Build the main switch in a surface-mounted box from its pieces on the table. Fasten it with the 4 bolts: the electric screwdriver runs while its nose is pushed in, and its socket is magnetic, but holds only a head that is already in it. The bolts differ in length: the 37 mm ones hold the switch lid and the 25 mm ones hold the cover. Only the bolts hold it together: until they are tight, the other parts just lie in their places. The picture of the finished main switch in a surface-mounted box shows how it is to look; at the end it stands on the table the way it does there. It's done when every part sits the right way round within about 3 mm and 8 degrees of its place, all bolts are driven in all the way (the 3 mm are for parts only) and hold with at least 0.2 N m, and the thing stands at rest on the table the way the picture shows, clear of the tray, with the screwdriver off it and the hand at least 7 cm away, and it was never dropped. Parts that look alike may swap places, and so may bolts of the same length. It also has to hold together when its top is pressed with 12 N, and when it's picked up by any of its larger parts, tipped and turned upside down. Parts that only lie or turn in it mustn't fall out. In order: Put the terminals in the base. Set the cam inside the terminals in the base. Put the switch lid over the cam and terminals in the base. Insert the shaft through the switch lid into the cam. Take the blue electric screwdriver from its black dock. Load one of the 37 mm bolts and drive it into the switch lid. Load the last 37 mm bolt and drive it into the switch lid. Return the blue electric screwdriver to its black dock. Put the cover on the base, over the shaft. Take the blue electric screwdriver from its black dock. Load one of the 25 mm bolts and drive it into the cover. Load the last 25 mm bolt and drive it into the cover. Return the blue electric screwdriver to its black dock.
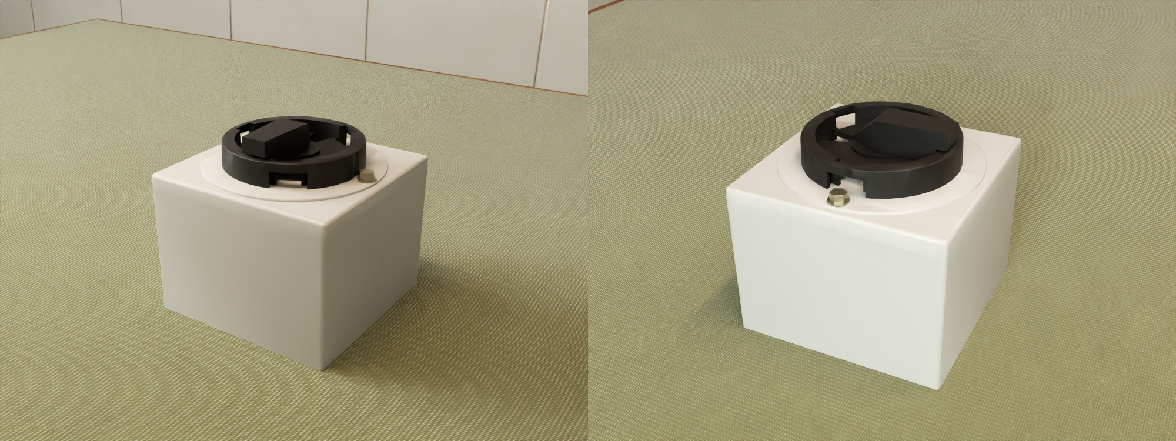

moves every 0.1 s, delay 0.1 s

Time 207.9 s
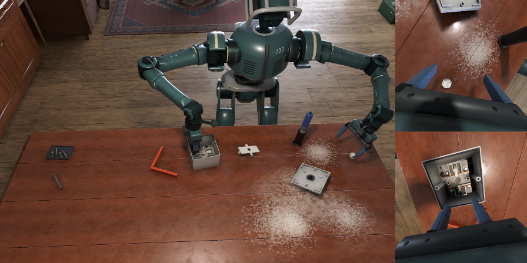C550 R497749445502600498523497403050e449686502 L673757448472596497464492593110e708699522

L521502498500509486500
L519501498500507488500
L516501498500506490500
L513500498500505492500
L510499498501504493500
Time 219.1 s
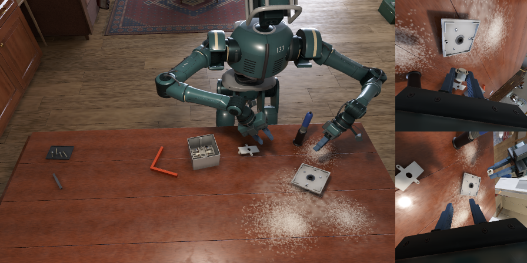C550 R577726433567572485573432499038e470687474 L624737431449582475443446438027e699704503

R546488492482486492500 L471487493513475516500
R541493491485490494500e525505485 L472487493513477516500
R535502492490494496500 L474488494513479515500
R527508494494497497500 L478489495511482513500
R517509496 L485492496508488509500
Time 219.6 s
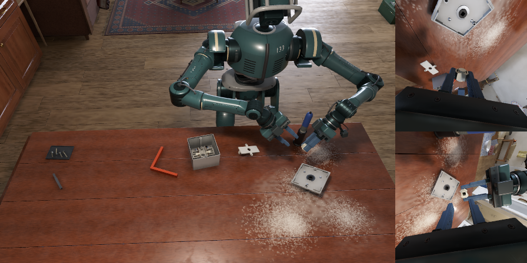C550 R600723429579559482562428532035e485690465 L609730427438572469492455411027e695707497

R510507497 L491495498505493506500
R504503498500500500500
hold
R500500500
hold
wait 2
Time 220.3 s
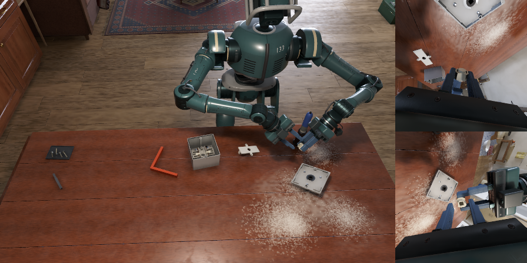C550 R604725428579558482561428533035e489692464 L606728426436569467504460408027e693708496

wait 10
R501501500
R504502498
R507505497
R509507497
R509507497
R508506498
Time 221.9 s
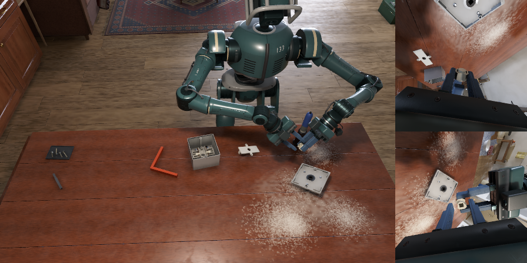C550 R607727427579558482561428533035e492693463 L606728426436569467504460408027e693708496

R505504498
hold
hold
R499500500499501500465
hold
